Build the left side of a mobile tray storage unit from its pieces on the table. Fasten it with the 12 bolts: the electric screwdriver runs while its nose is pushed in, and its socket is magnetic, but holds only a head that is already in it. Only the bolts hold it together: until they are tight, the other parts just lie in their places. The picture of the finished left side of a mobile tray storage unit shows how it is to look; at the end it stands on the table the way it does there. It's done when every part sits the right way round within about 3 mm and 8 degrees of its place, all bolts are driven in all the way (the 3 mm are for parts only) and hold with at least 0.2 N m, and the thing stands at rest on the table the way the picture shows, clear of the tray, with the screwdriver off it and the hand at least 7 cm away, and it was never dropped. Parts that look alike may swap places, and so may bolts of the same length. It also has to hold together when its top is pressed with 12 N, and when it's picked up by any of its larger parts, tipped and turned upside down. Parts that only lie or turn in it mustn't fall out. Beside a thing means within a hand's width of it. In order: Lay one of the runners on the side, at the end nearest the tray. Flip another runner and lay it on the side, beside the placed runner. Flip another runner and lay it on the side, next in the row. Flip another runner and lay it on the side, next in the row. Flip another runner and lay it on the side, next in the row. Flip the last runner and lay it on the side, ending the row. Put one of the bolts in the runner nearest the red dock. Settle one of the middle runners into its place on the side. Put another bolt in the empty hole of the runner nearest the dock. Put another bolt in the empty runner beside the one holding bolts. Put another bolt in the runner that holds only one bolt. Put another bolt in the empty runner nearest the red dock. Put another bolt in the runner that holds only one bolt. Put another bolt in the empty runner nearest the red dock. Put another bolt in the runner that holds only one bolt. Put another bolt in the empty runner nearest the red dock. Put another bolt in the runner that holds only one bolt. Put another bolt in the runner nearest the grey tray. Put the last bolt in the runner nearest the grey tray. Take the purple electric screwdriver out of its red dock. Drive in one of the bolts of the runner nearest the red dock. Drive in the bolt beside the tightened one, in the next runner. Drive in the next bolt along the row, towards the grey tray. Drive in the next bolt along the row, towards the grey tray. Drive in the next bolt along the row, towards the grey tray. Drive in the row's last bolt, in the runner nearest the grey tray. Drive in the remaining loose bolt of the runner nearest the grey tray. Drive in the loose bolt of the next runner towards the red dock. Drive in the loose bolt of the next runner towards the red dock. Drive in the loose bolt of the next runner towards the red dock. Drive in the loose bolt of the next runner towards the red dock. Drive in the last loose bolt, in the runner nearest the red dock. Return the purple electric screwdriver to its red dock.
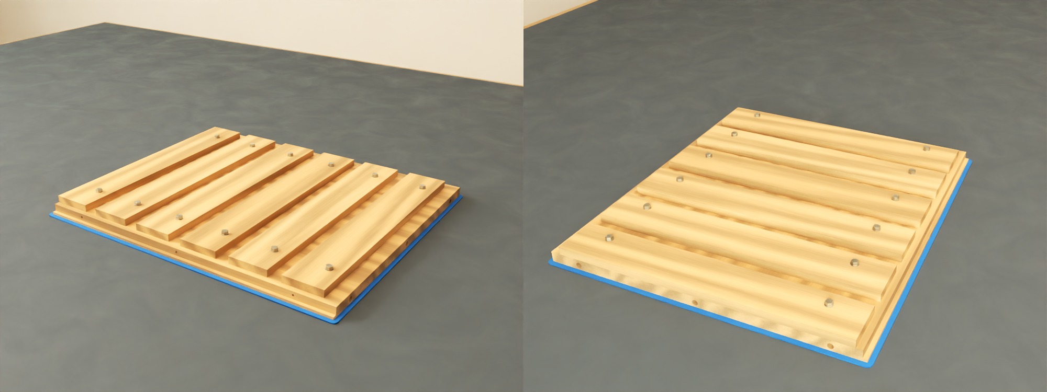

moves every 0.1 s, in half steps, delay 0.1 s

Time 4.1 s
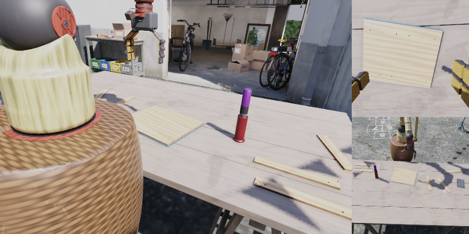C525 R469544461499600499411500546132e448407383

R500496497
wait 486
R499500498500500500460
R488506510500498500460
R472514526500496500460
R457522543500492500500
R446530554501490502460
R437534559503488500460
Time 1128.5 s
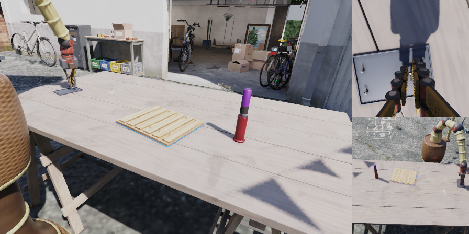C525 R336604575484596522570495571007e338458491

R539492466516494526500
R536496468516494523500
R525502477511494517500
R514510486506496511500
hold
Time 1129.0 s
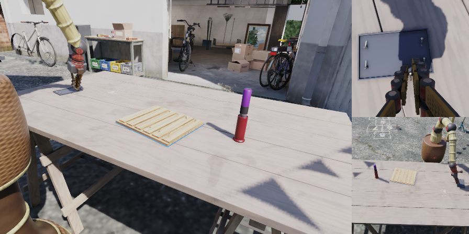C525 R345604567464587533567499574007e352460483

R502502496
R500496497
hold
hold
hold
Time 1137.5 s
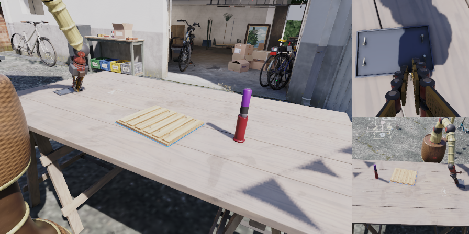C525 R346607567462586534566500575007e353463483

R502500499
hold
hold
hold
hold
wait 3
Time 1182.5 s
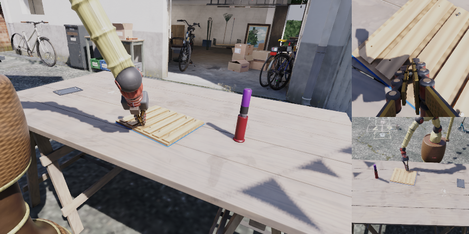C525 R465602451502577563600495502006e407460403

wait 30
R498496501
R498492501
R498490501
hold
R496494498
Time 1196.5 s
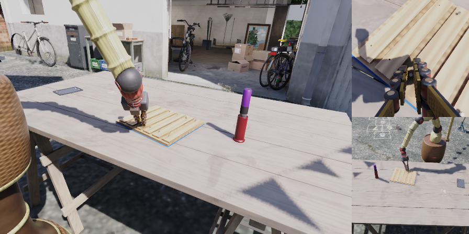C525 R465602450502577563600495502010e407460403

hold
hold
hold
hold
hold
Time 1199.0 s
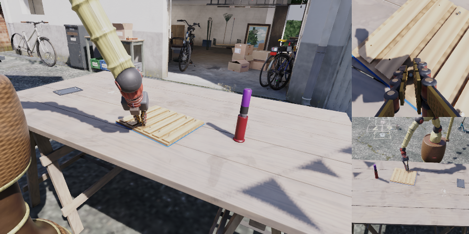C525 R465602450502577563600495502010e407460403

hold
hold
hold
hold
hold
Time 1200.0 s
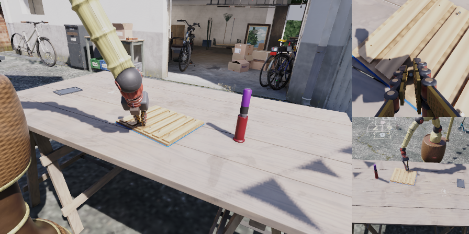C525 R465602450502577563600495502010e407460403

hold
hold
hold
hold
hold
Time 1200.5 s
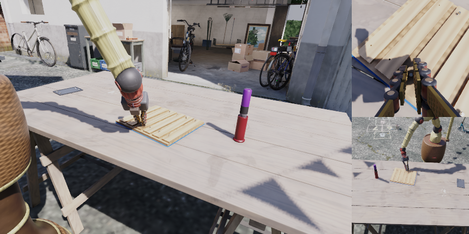C525 R465602450502577563600495502010e407460403

hold
hold
hold
hold
hold
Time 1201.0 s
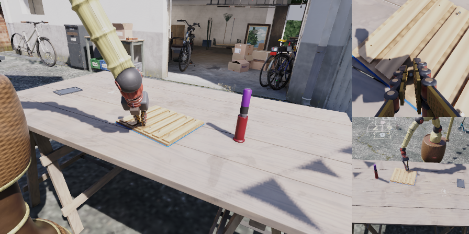C525 R465602450502577563600495502010e407460403

hold
hold
hold
hold
hold
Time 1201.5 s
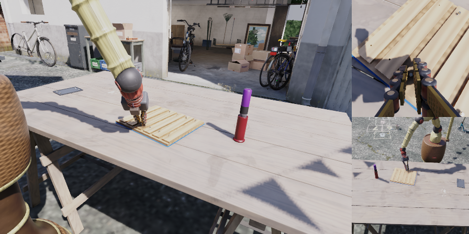C525 R465602450502577563600495502010e407460403

hold
hold
hold
R497496500
R494486502
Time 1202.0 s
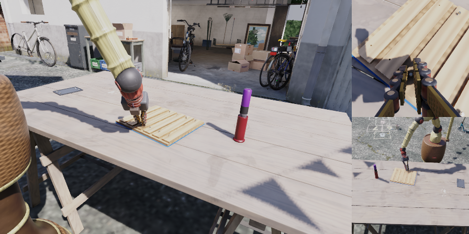C525 R465602450502577563600495502010e407460403

R491470508
R476458525
R454456545
R438464561497496500500
R432476569492490499500
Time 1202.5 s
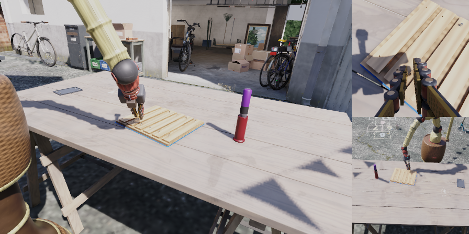C525 R462597454502577563600495502010e402454406

R428488570489486499500
R426494571487484497500
R426496574489484496500
R427498575489484496500
R424498578489484496500
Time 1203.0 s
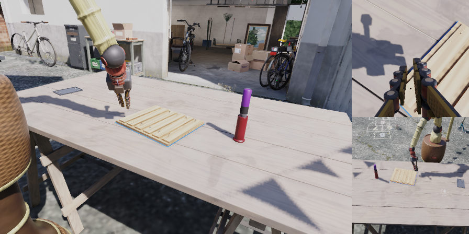C525 R442593475498583555599493514010e392446420

R422496579489484496500
R424496578488484495500
R428498577488484495500
R428500577489484493500
R425504572491484495500
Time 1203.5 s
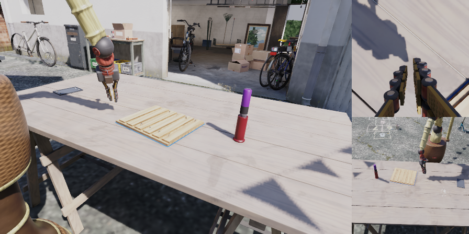C525 R424593494495589545596492528010e382441436

R421502575491484495500
R420496579489484493500
R418496577489484493500
R420496576491484492500
R420498576491484492500
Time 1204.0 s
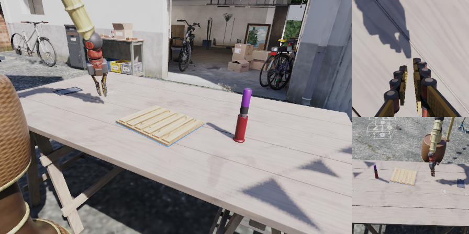C525 R402594517495594533589490544010e372438453

R421498577491484492500
R424498578491484492500
R426496576491484492500
R426496574492484491500
R426498574492484491500
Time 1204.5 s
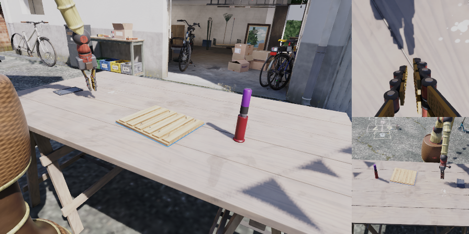C525 R383595536498597525582487556010e360437473

R424500575492484491500
R424500575492484491500
R423500573495484491500
R424498575495484491500
R426502574495486491500
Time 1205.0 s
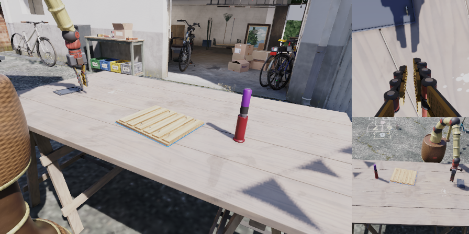C525 R361596558504599516570485570010e345443485

R430510570495488491500
R443520562498492494500
R455530552
R473534533503498500500
R483532514
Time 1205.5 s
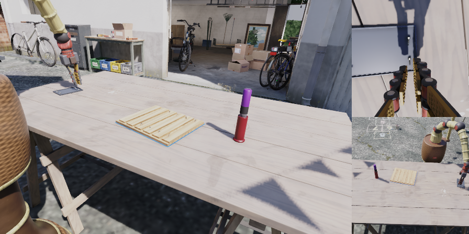C525 R344601577510599512563484576010e333456496

R494518502
R499504498501500502500
hold
R502496496
hold
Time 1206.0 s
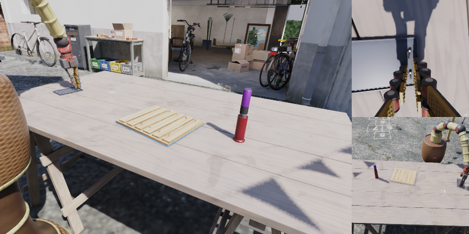C525 R341606579509599513562484577010e331460498

hold
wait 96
R503500497
R505502496
R503504495
R502502496
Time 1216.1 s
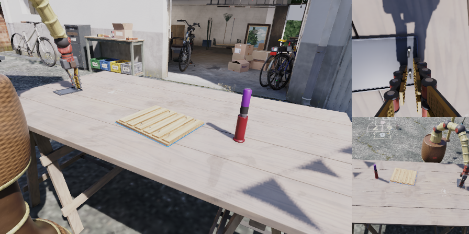C525 R342606579509599513562484577010e332461498

R500502497
R502500499
R500502497
R500502497
R500500497
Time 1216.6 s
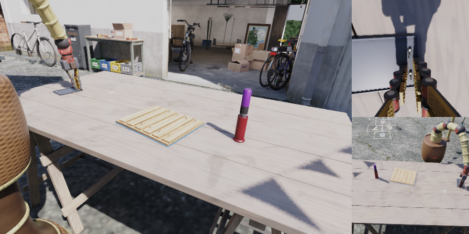C525 R342608578509599513562484577010e332462498

R502498499
hold
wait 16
R502498499500500500497
hold
hold
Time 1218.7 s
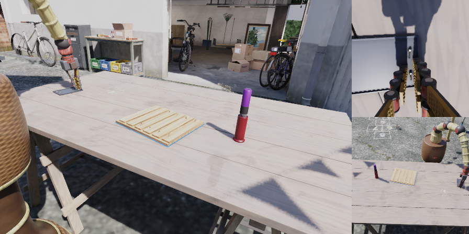C525 R342608579509599513562484577010e332462499

hold
hold
R501498494497500503500
R500496490491500508500
R501496489485500513500
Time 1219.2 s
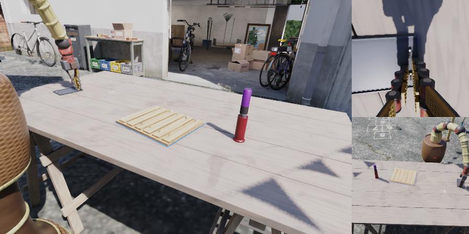C525 R342608579509599512562485577007e332462499

R501496489483500514500
R501496492488500510504
hold
R499496496497500500500
R499496496497500497500
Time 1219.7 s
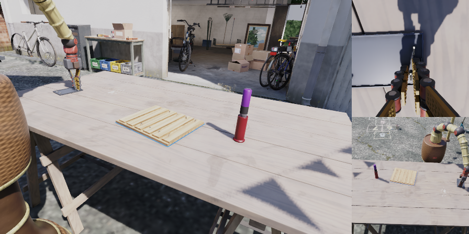C525 R342608577500600501563499578007e335466500

R499496498496500495500
R500500497
hold
hold
hold
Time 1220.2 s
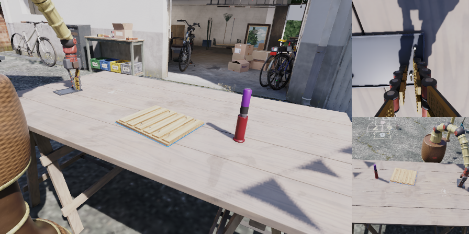C525 R342608577502600499563500578010e334467501

hold
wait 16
R500500497500500500497
hold
hold
hold
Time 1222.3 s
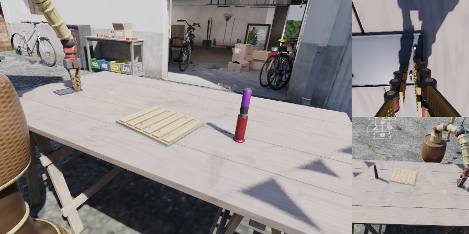C525 R342608577502600499563500578010e334467501

hold
hold
R502494496
R501484494501500502500
R505474493505500506500
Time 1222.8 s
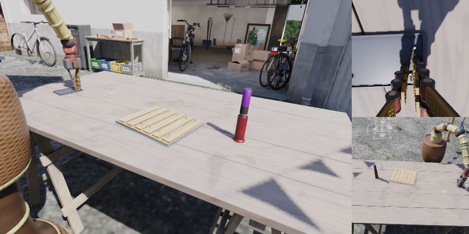C525 R342608577502600499563500578007e334467501

R511472488514502517500
R516478482523504528500
R519486479529506536500
R520488481530506537500
R522492479530506537500e565506465
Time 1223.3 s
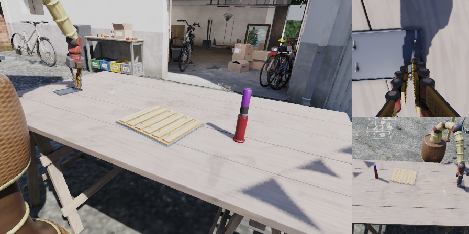C525 R345604573482597516565499576007e343457495

R520498484528506531500
R514508489521504522500
R509506498512502511500
hold
hold
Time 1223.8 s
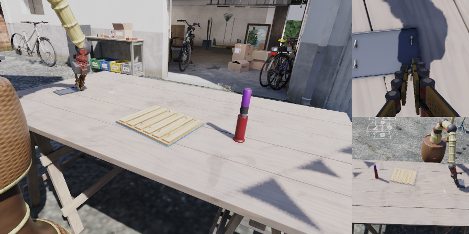C525 R349605571465587534568499573007e355459488

hold
hold
hold
hold
hold
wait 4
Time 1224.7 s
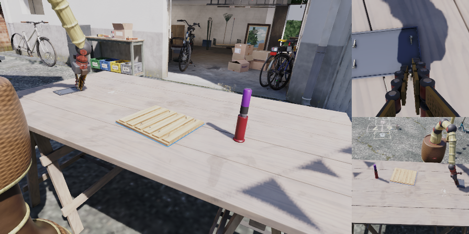C525 R349605571465587534568499573007e355459488

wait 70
R499500496
R496504495
R497506497
R500504497
R500502497
R502500499
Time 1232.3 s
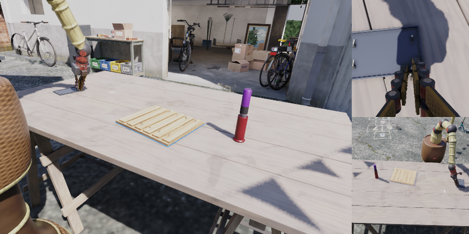C525 R348607571465587534568499573007e355461489

hold
hold
R500498497
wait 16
R500498497501500502505
hold
R500498497500500500500
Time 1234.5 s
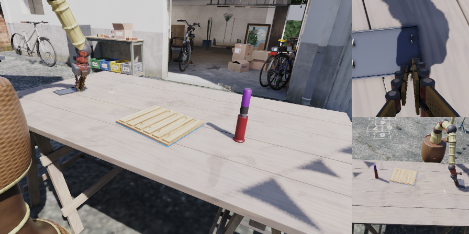C525 R349607571464587534568499573007e355461489

hold
hold
R499490496
R497486497497500497500
R496486498487498487500
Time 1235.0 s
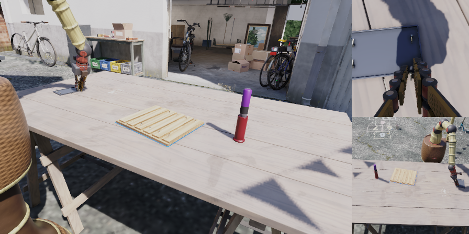C525 R349607571464587534568499573012e355461489

R494490499478496476500
R493494504472494469500
R493496504469494466500
R494498502468492461500
R497498503467492457500
